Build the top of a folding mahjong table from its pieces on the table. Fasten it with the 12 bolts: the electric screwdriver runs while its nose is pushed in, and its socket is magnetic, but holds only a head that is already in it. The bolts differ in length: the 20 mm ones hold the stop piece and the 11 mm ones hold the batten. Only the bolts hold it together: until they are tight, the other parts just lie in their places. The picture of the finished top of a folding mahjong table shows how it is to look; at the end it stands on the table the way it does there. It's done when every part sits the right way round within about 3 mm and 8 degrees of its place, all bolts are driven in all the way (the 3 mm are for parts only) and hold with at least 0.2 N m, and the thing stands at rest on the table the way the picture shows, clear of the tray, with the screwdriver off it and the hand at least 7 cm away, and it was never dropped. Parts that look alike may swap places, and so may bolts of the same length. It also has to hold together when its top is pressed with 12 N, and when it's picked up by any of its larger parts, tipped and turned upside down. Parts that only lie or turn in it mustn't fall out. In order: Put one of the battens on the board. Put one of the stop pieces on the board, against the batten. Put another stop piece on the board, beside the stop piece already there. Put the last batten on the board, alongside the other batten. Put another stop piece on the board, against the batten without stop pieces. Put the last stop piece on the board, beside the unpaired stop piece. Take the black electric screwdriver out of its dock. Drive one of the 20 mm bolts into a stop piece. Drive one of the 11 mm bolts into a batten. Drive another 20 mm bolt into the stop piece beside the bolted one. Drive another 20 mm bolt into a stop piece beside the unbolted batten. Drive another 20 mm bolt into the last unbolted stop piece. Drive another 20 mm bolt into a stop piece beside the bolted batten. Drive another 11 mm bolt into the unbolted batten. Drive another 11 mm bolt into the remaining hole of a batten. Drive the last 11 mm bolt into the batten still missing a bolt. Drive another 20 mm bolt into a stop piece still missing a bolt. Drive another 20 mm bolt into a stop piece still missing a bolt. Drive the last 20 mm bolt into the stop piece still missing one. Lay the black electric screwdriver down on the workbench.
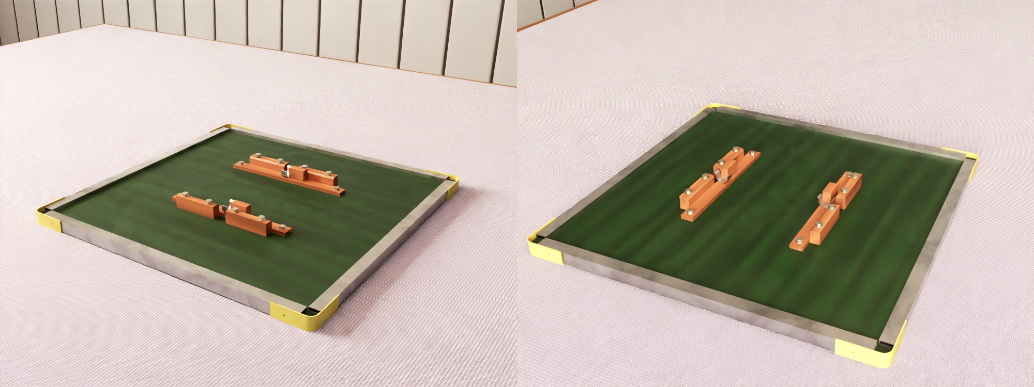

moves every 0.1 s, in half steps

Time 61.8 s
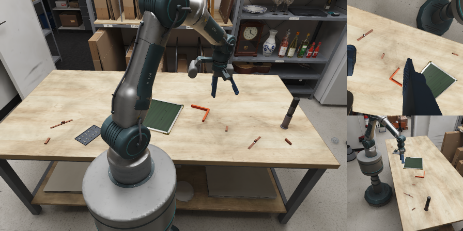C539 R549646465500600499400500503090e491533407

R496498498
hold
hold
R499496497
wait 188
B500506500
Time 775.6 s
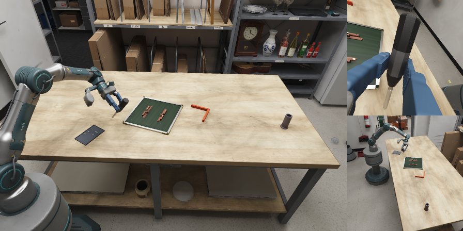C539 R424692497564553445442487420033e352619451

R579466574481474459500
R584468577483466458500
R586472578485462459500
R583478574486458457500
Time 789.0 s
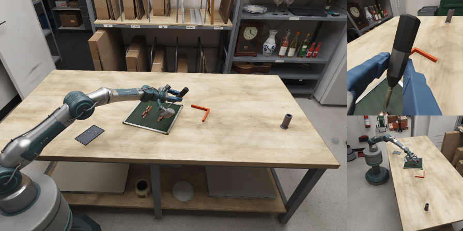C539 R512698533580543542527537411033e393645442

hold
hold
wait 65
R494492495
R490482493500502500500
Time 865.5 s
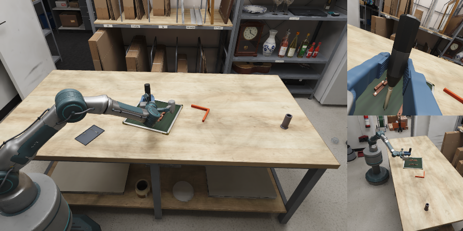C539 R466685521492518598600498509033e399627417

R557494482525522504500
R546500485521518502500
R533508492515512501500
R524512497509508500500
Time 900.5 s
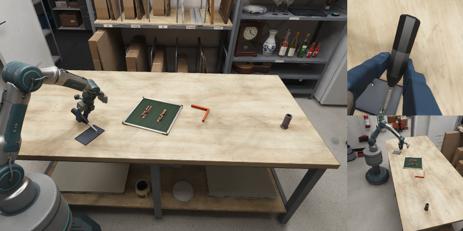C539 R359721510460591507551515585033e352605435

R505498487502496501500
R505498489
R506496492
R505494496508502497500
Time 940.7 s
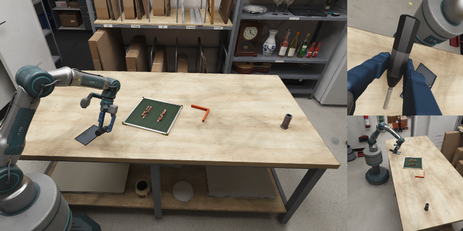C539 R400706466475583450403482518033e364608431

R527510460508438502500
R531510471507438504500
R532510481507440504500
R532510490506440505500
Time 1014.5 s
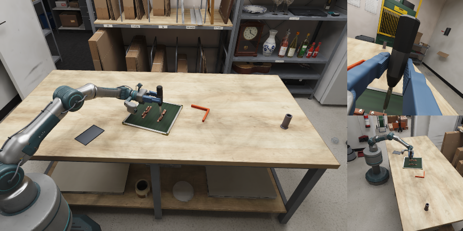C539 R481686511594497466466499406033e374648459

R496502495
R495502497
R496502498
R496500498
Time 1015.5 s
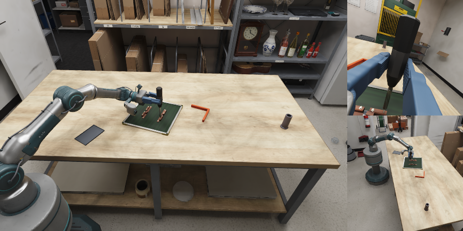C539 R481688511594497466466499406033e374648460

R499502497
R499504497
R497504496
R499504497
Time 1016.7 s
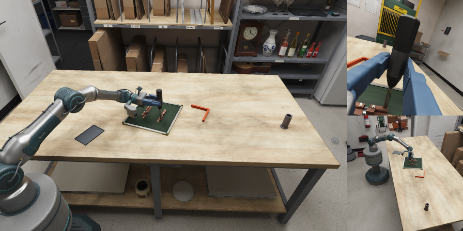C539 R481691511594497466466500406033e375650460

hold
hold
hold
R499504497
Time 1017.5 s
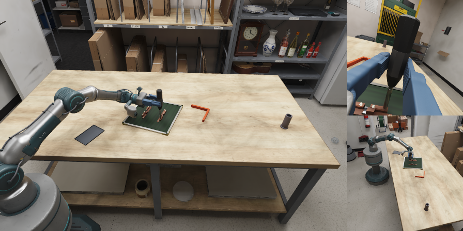C539 R481692511594497466466500406033e375651460

hold
hold
hold
hold
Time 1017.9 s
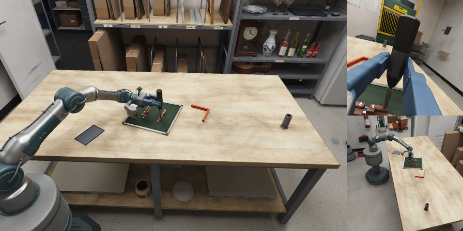C539 R481692511594497466466500406033e375651460

hold
hold
R496504498
R496508498
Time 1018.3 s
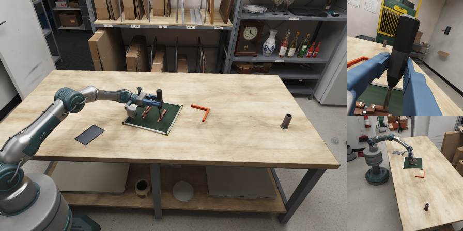C539 R481692511594496466466500406033e375651460

R497510496
R499508497
hold
hold
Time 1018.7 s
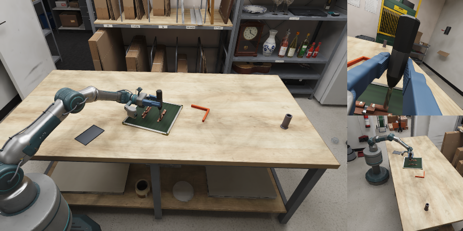C539 R481693510594496466466500406033e375651460

R499508497
hold
hold
hold
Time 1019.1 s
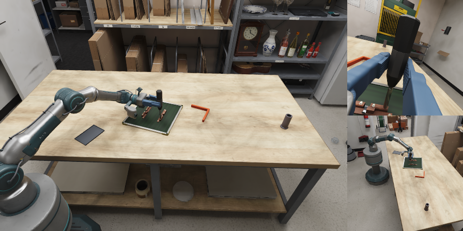C539 R481693510594496466466500406033e375651460

hold
R497508496
hold
hold
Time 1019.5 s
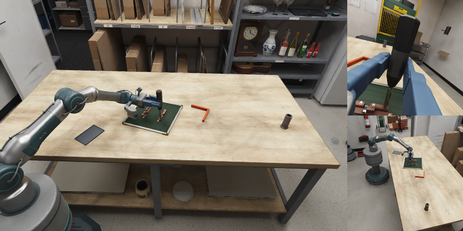C539 R480693510594496466466501406033e375651460

hold
hold
hold
R499506497
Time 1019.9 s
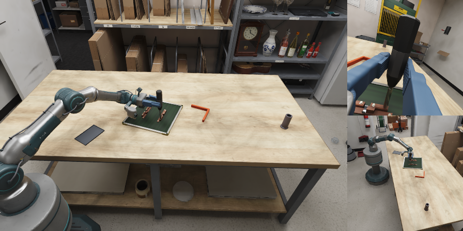C539 R480693510594496466466501406033e375651461

hold
R499506497
hold
R499506497
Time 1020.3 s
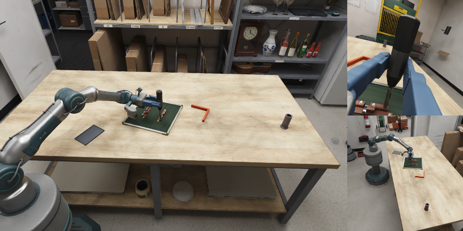C539 R481693510594496466466500406033e375651461

hold
R499506497
hold
hold
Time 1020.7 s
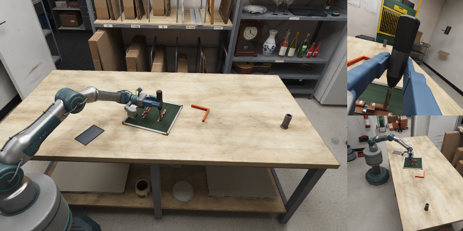C539 R481693510594497466466500406033e375652461

R499506497
hold
R497506496
hold
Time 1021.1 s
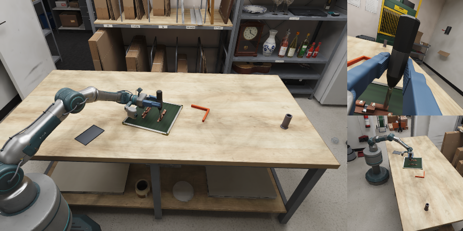C539 R481693510594496467467500406033e375651460

hold
hold
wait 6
R499506497
R502498496499500502500
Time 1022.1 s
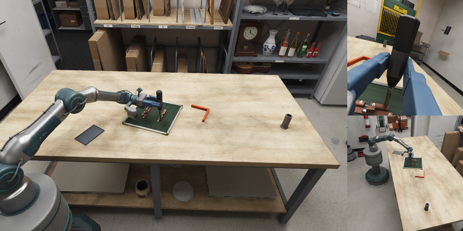C539 R481693510594496466466500406033e375652461

R509492496501500507500
R522496489506500519500
R533504483511500531500
R539508482512500533500
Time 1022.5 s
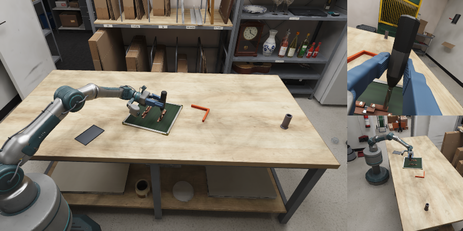C539 R486693508593515466466500406033e376647458

R540514482511500535500
R540516484512500533500
R538518483511500531500
R531514487510500525500
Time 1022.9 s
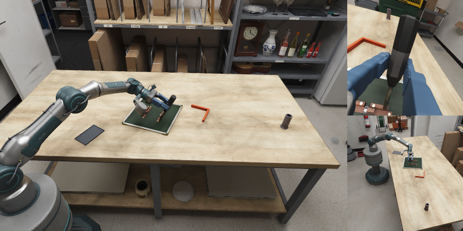C539 R494697506585543469466500406033e381645453

R526508489506500519500
R525498490506498514500
R524486488505500512500
R522474487506500510500
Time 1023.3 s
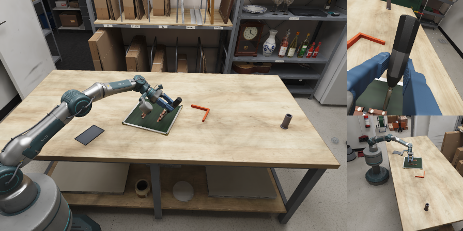C539 R500697504579554471466499406033e386648451

R518474487504500509500
R511480492
R502490496
R496494498
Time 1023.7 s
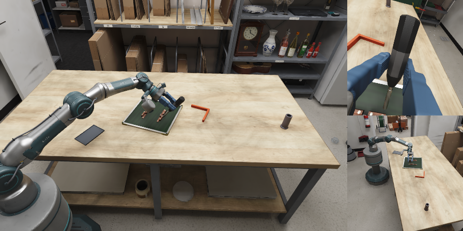C539 R502695503577556471466499406033e388650450

hold
hold
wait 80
R495488493502500501500
R492482489503500504500
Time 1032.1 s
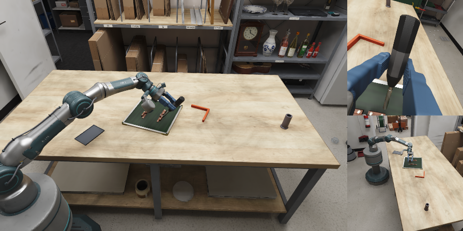C539 R502695502577557471466499406033e388649450

R490486479505500512500
R488502471509502522500
R484516460512502529500
R474524453513502531500
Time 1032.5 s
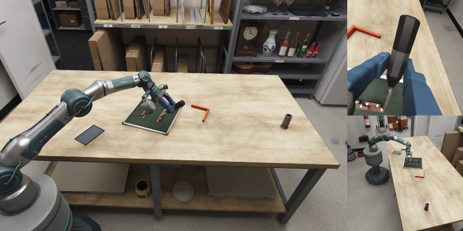C539 R500697496566571475465500406033e389643445

R460528441514502534500
R450534436513502536500
R441536431513502536500
R433540430515502537500
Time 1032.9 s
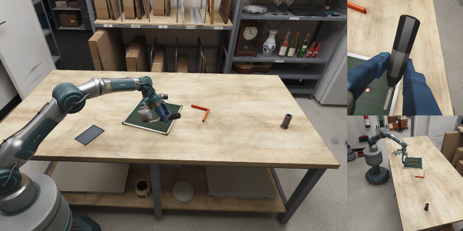C539 R489705483546587482464499407033e389630435

R430540430515502537500
R434540432515502537500
R440544442513502536500
R444544451513502536500
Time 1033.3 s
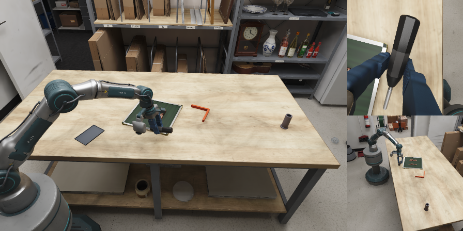C539 R476715470522597491464500407033e388620424

R452542462512502533500
R460536468510500528500
R470534476508500520500
R478532482505500512500
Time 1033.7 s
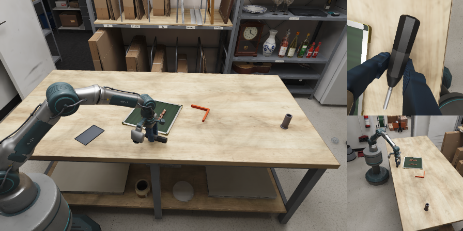C539 R469724464504600498463500407033e391620420

R487526486
R494518495
R496510498500500500500
R496506498
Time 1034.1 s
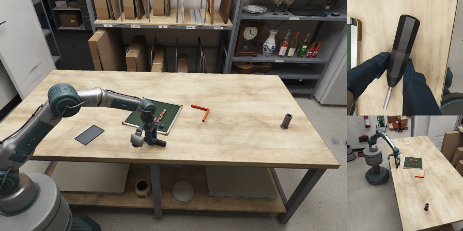C539 R468728463502600498463499407033e392622420

R499502497
R499500497
R499498497
hold
hold
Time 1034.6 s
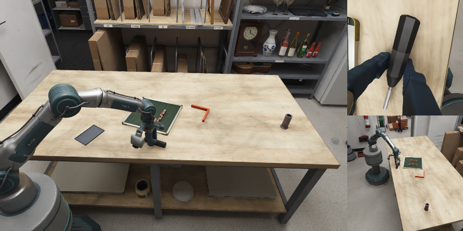C539 R468729463502600499463499407033e393622420

R498496499
hold
hold
hold
R498498499500500500517
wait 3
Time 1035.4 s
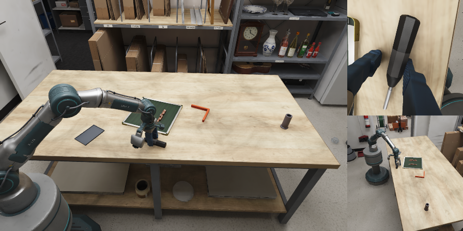C539 R468729463502600498463499407051e393622420

R498496499
R498484499
R498466499
R498442499
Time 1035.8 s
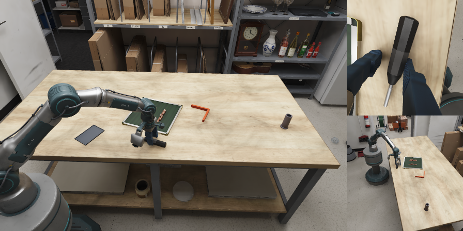C539 R468727463502600498463499407050e392621419

R498424499
R498412499
R498412499
R499424497
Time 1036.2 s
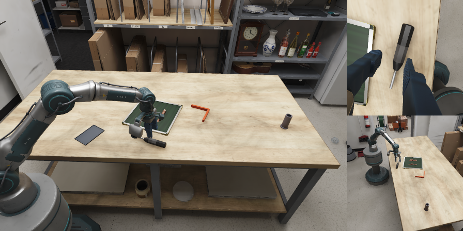C539 R468710463503600498463500407050e388616417

R499440497
R499456497
R496468498
R498480499
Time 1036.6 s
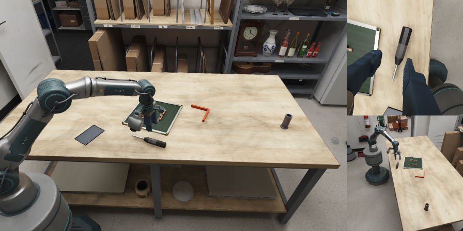C539 R468700463502600498463499407050e387614416

hold
hold
hold
hold
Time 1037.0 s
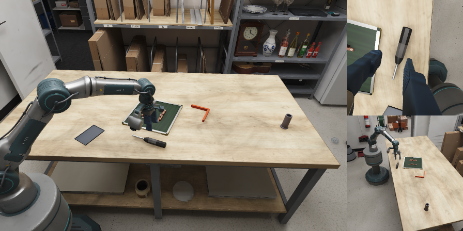C539 R468700463502600498463499407050e386614416

hold
hold
hold
hold
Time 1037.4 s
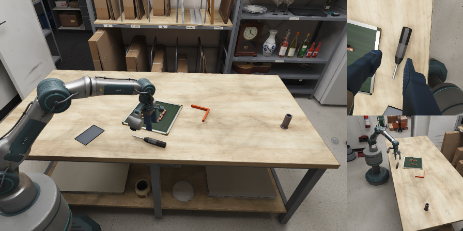C539 R468700463502600498463499407050e386614416

done
